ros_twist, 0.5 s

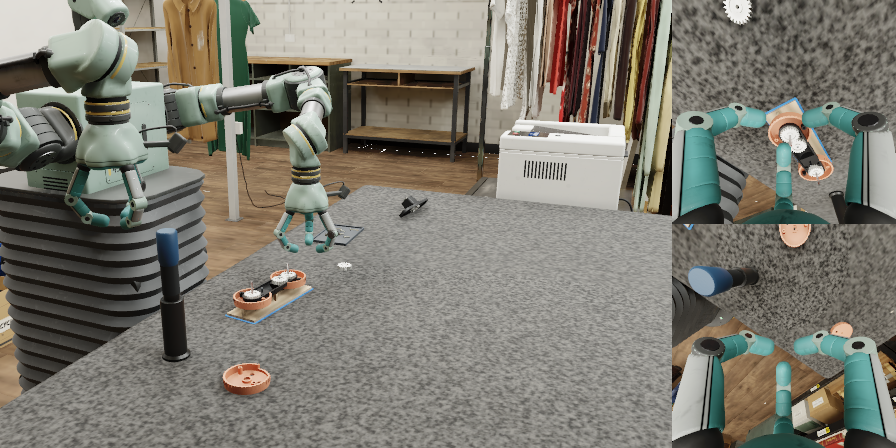R 450 -437 270, 0 0 -100, 17 -99 0, 25, tips 0 -21 133, 18 10 133, -18 10 132. L 513 51 83, 1 1 -100, 99 -14 0, 44, tips 0 30 133, 26 -15 133, -25 -15 133. Base. Camera 1103 -1154 555, -38 88 -30, 92 40 0

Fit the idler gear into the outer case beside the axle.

right_twist: {linear: {x: 0.000, y: 0.000, z: 0.000}, angular: {x: 0.00, y: 0.00, z: 0.00}}
right_gripper: {position: 0.025}
right_thumb: {thumb_x: 0.000, thumb_y: 0.000, thumb_z: 0.000}
right_index: {index_x: 0.000, index_y: 0.000, index_z: 0.000}
right_middle: {middle_x: 0.000, middle_y: 0.000, middle_z: 0.000}
left_twist: {linear: {x: 0.041, y: 0.187, z: -0.051}, angular: {x: -0.01, y: 0.02, z: 0.56}}
left_gripper: {position: 0.044}
left_thumb: {thumb_x: 0.000, thumb_y: 0.000, thumb_z: 0.000}
left_index: {index_x: 0.000, index_y: 0.000, index_z: 0.000}
left_middle: {middle_x: 0.000, middle_y: 0.000, middle_z: 0.000}
cmd_vel: {linear: {x: 0.000, y: 0.000}, angular: {z: 0.000}}
